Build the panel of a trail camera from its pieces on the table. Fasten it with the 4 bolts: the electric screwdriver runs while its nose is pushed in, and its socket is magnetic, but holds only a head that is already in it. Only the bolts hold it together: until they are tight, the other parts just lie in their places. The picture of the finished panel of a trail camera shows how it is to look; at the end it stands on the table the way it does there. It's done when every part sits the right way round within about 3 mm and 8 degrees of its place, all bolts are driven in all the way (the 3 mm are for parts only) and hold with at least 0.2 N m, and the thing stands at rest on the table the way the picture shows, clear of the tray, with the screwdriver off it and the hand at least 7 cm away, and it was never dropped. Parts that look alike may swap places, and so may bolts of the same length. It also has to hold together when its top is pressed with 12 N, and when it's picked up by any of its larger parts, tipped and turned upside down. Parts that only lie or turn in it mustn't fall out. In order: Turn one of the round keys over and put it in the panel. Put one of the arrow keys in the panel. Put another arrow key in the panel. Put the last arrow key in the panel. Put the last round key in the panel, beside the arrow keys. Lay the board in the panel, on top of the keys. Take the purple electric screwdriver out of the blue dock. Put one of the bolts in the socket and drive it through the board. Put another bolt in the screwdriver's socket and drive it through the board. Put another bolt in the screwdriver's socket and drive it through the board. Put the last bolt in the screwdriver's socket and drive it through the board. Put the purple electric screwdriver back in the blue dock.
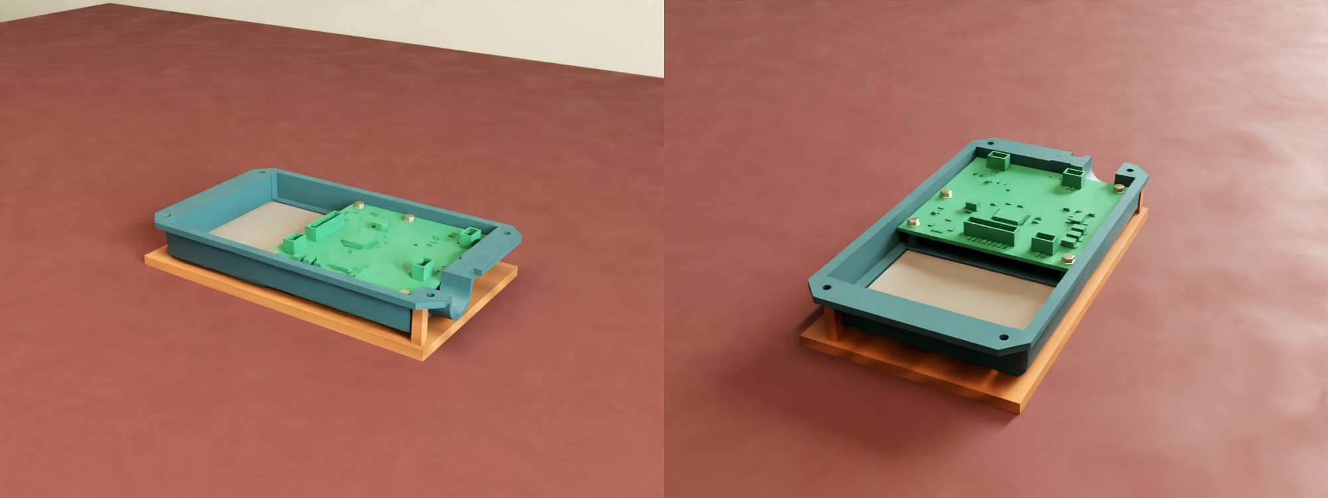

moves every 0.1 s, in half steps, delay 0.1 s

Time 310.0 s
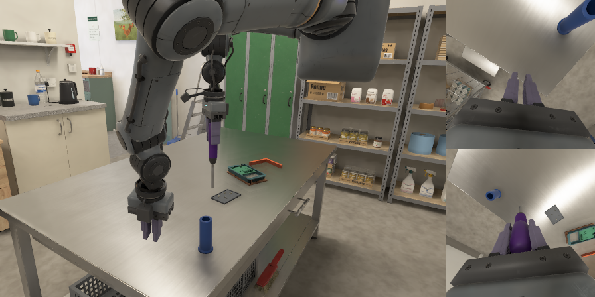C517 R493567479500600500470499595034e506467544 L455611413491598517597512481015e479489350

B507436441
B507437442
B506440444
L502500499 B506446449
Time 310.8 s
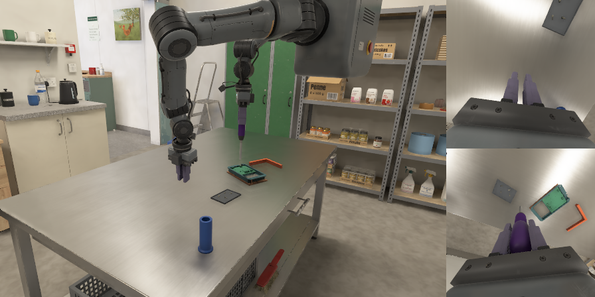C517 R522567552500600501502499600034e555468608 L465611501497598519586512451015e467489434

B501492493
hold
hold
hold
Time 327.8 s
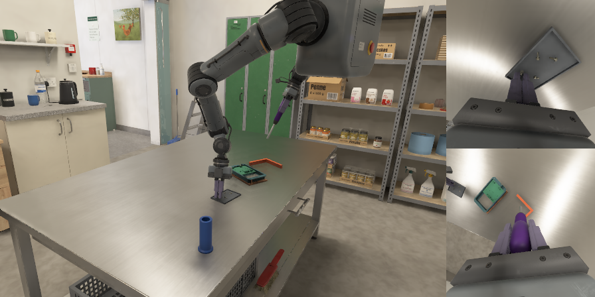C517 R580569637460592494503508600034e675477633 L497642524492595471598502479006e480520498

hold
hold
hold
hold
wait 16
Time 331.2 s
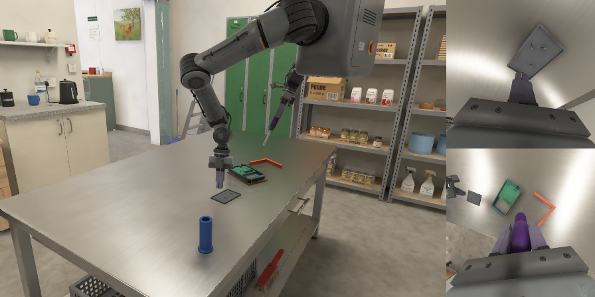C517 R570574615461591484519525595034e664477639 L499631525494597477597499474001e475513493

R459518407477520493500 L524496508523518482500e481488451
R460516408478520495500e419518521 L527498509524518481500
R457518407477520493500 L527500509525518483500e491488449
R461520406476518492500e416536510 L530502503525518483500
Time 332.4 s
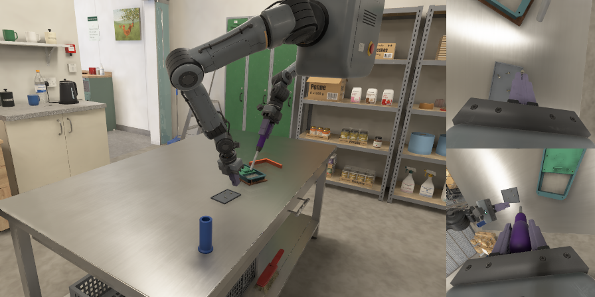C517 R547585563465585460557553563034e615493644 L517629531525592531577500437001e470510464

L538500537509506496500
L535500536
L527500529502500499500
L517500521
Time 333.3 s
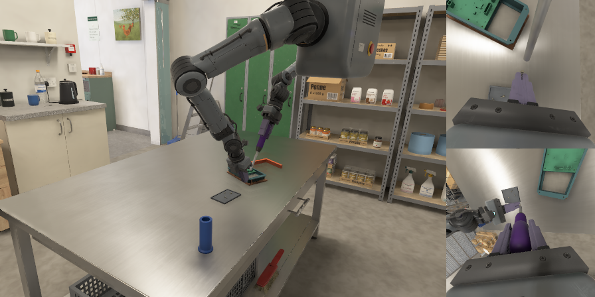C517 R546585562464584460557554562034e615494644 L527629540529589535575502434001e472515470

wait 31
L505494506505500496500
L512486512511500490500
L512482512514500489500
L507482510516500488500
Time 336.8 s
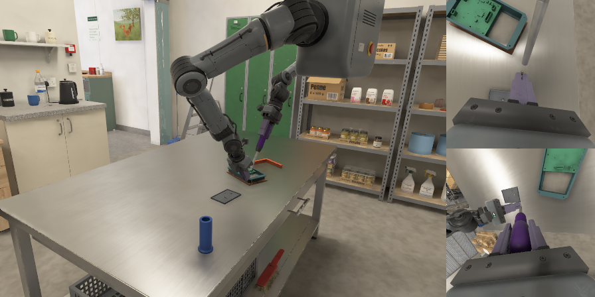C517 R546585562464584460557554562034e615494644 L529627542533586540575502434001e472516469

L505486506514500489500
L503488505509500491500
L504490505505500496500e500494500
L504494505
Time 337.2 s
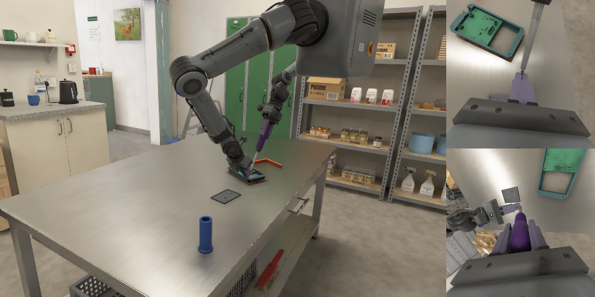C517 R547585562464584460557554562034e615494644 L530623544539579547575502434001e472516465

L504496505
hold
L504496505
L503498507
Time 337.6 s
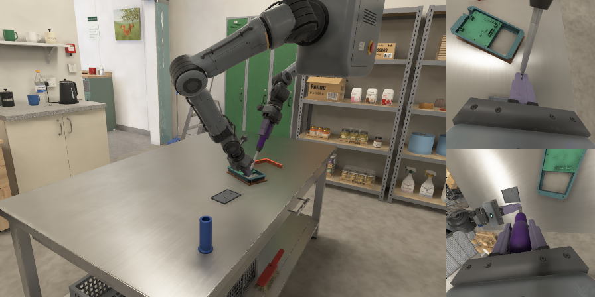C517 R547585562465584460557554562034e615494644 L530623544539579547575502434001e472515466

hold
L504500503
L503498501495500504500
L500496500487500511500
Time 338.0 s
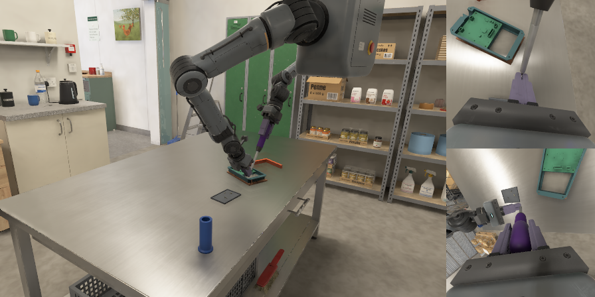C517 R547585563465585460557553562034e615494644 L531623545538580546575502434001e472515466

L500494500486500511500
L502496499487500511500
L501496497489500510500
L498494496493500508500
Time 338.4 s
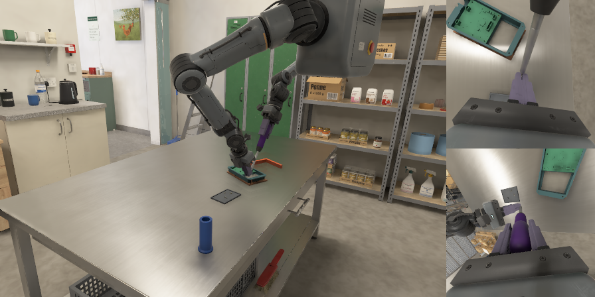C517 R547585563465585460557553562034e614493644 L531623544531588538575502434001e471514471

hold
L498496501
L497498504
L498498505
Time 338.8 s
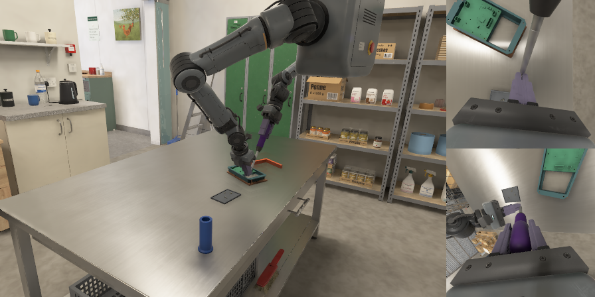C517 R547585562464584459557554562034e615494644 L530622544528589535575502434001e471513472

L502500504
hold
hold
L500498500
hold
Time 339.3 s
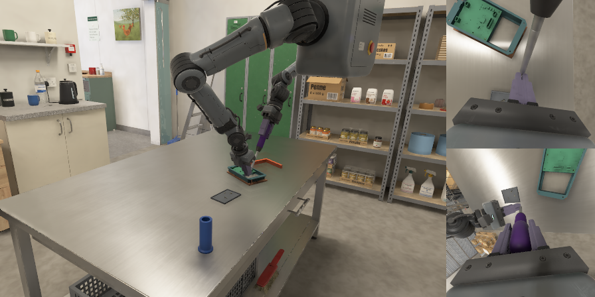C517 R547585563464584460557554562034e615494644 L530623544528589535575502434001e471513473

L502498499
hold
hold
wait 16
R498500501496512495500 L501496502
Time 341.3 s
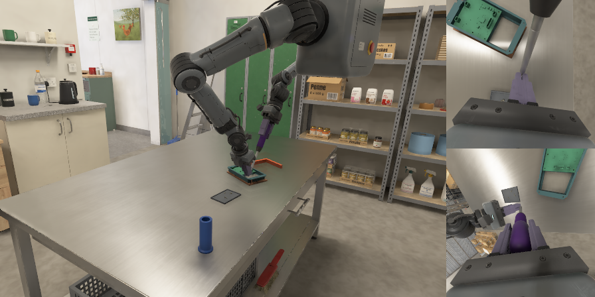C517 R547585562465584460557554562034e615494644 L530623544528589535575502434001e471513472

R498500501490524489500
R500500500487530486500
R500502500486532485500
R499502498486534485500
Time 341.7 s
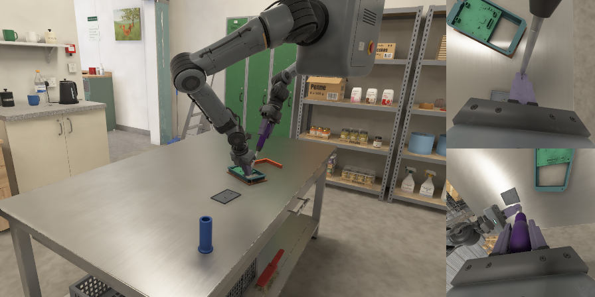C517 R547585562465584460571552547034e615494644 L530622544528589536575502434001e471513473

R499500498487532486500
R500498500487532486500
R498498501486532485500
R498500501484532486500e502502499
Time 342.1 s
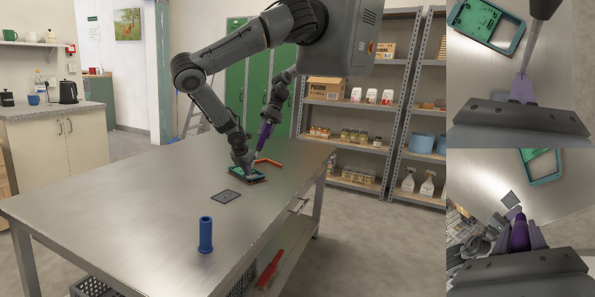C517 R546585562465584460586546522034e617496643 L530622544528589536575502434001e471513472

R498500501485532487500
R500498500487530486500
R500498500487530486500
R500500500487532486500
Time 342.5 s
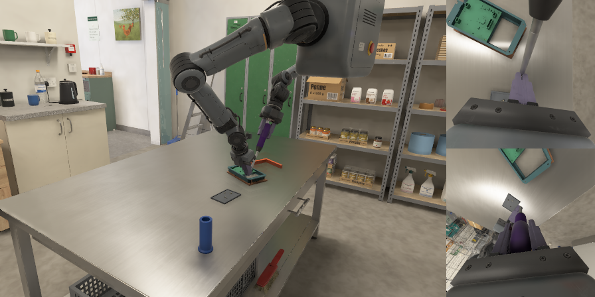C517 R546585562465584460593537496034e617497643 L530622544528589536575502434001e471513472

R500500500486532485500
R500500500486532485500
R500500500487532486500
R500500500487532486500
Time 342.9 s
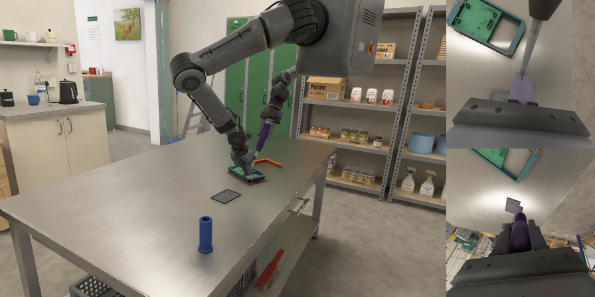C517 R546585562465584459592524469034e619499643 L530622544528589536575502434001e471513472

R500498500487530486500
R498498501491520491500
hold
hold
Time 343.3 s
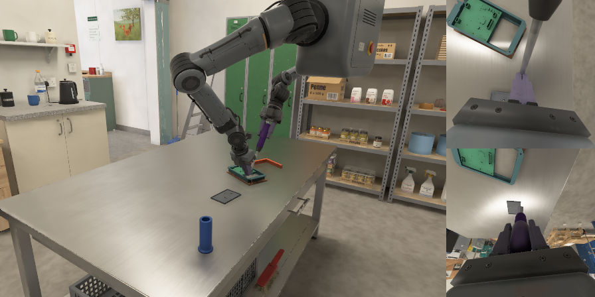C517 R546585562465584459587513452034e620500643 L530622544528589536575502434001e471513472

hold
hold
hold
hold
hold
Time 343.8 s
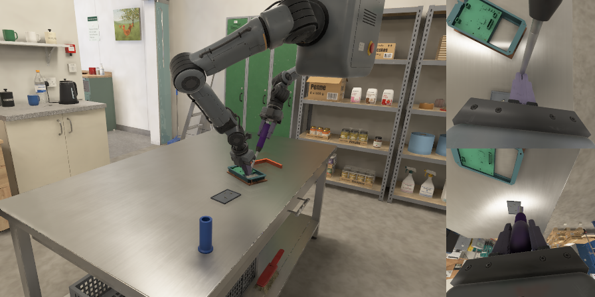C517 R546585562465584459586513452034e620501643 L530622544528589536575502434000e471513472

hold
hold
hold
hold
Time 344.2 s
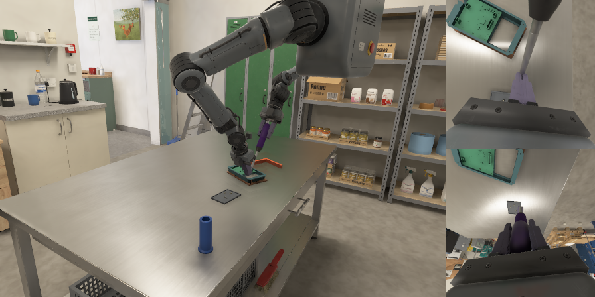C517 R546585562465584459587513452034e620501643 L530622544528589536575502434001e471513472

hold
hold
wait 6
L500500500498500501515
L500500500498500501514
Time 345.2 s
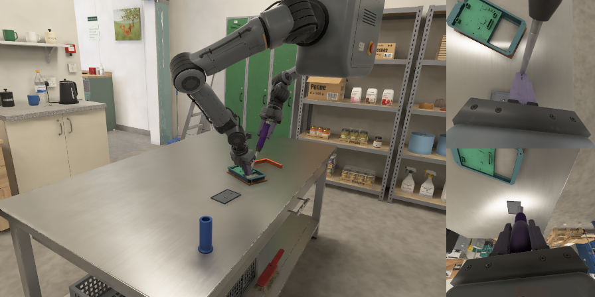C517 R546585562465584459587513452034e620501643 L530622544528589536575502434001e471513472

hold
hold
hold
hold
hold
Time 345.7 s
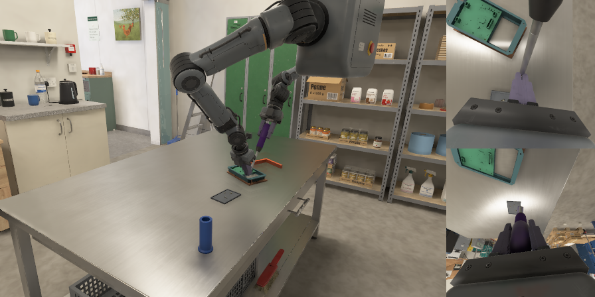C517 R546585562465584459587513452034e620501643 L530622544528589535575502434005e471513473

hold
L500502500
L497506499
L496510495
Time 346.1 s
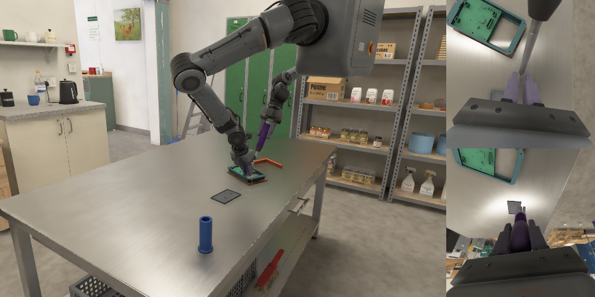C517 R545585562464584460586513452034e620501643 L530622544528589535575502434015e471513473

L495512494
L494516492
L492516493
L493514495
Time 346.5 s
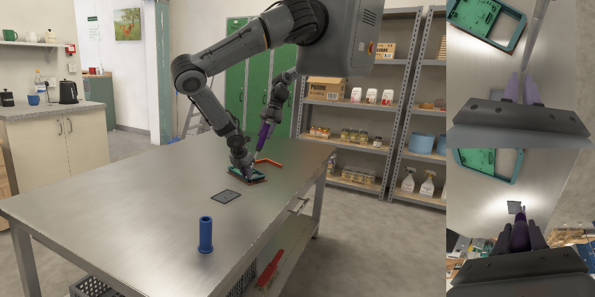C517 R546585562464584460586513452034e620501643 L529626542528589535575502434015e471514472

L496508495
L498504496
hold
hold
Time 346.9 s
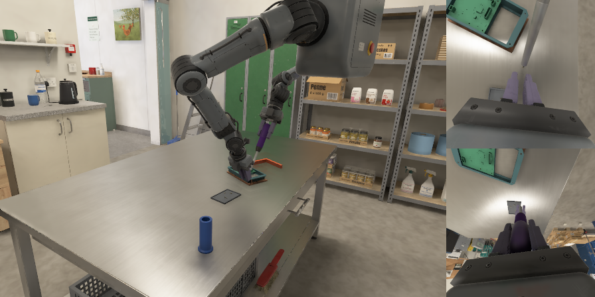C517 R546585562464584460586513452034e620501643 L528627541528589535575502434015e472515471

hold
hold
hold
hold
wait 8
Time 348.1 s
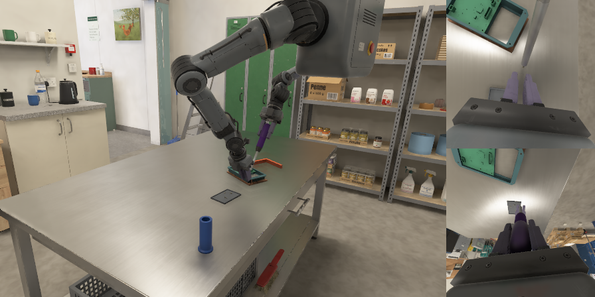C517 R546585562464584460586513452034e620501643 L528627542528589535575502434015e472515471

hold
hold
hold
hold
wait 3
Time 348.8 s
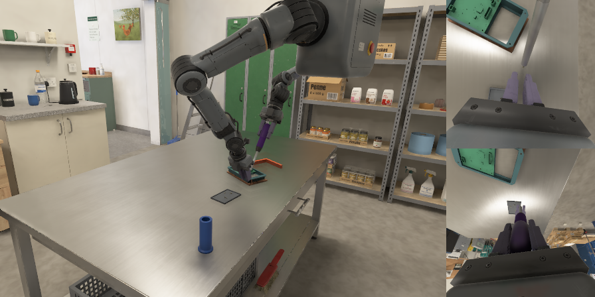C517 R546585562464584460586513452034e620501643 L528627542528589535575502434015e472515471

hold
hold
hold
hold
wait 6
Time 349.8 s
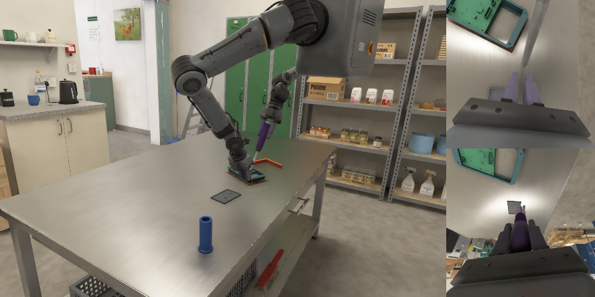C517 R546585562464584460586513452034e620501643 L528627542528589535575502434015e472515471

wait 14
L499500503500500500484
R497498508502500499500 L500500509503502501500
R494498521505500496500 L500498522505502502500
R486498540509500491500e473474504 L501496544509504505500
R481500561516498488500 L503494565515506508500
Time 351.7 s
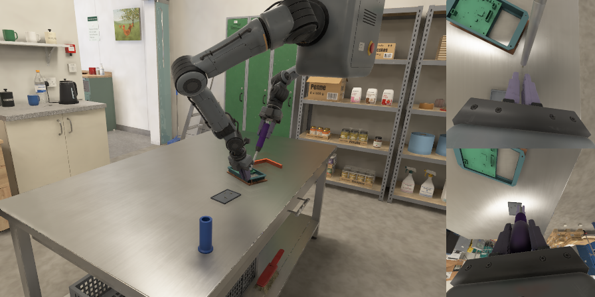C517 R545585563465585461587513452034e619500643 L528627543528589536575503434011e472515473

R476500578521498483500 L503490588520506513500
R472500589523498480500 L504490600521506516500
R469498597525498479500 L503488607523506515500e521512561
R468496598525498479500 L503488607523508515500
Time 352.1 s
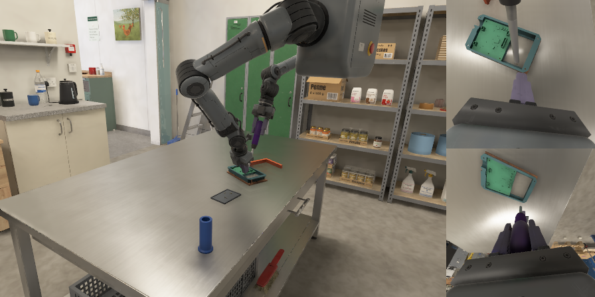C517 R541585577476593472588509454034e609492643 L529626559523586545571517432000e475518482

R472500594525498479500 L502488606522508518500
R476504587524498481500 L504492600522506518500
R479508572519498484500 L504498587519504515500
R484512554514498489500e458488483 L503502570514502511500
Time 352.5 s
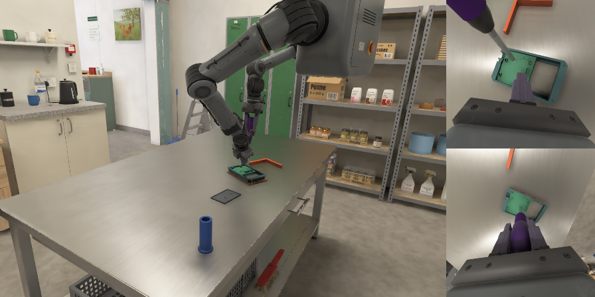C517 R534586601494600492590502457034e597486640 L529623586514579560563540433000e480521495

R489514532510498493500 L500506547508502507500
R496514515 L501510524504502505500
R499510503 L503510510
R500502500
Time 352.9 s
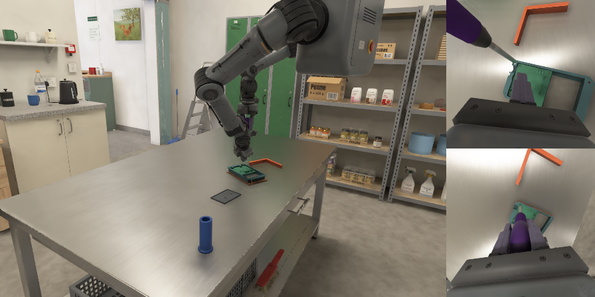C517 R531589609500600499591500458034e590485637 L529625597511575565558549435000e486524503

hold
hold
hold
R501498502502500499500
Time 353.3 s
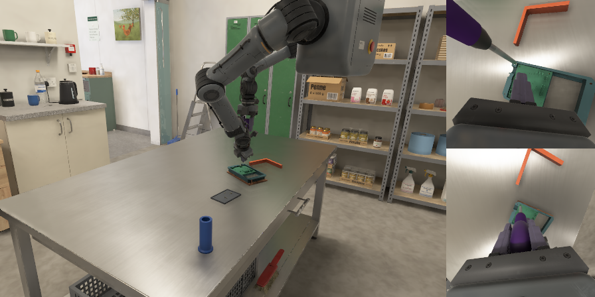C517 R531590609500600500591500458034e590485637 L530625597510575566558549435000e487524503

hold
hold
hold
hold
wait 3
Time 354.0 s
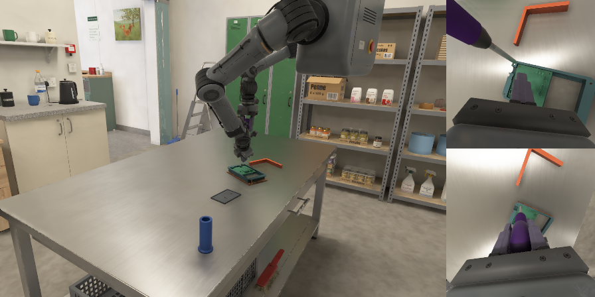C517 R531590609500600500591500458034e590485637 L530625597510575566558549435000e487524503

hold
hold
hold
hold
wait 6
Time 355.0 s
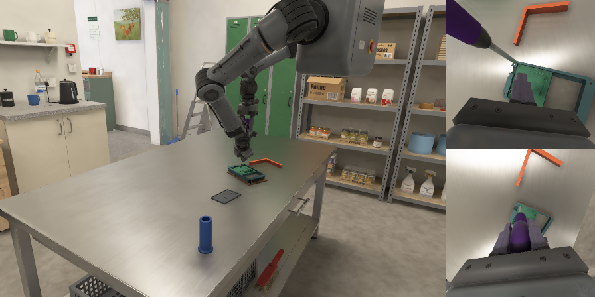C517 R531590609500600500591500458034e590485637 L530625597510575566558549435000e487524503

hold
hold
hold
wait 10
R499502498 L499506503
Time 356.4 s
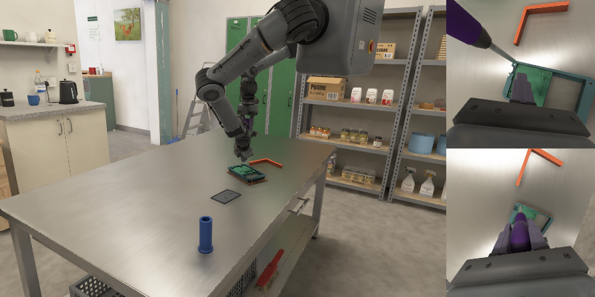C517 R531590609500600500591500458034e590485637 L530625597510575566558549435000e487524503

R497506499 L501514506
R497510499 L503524510
R499512498 L503530514
R499514498 L502532513
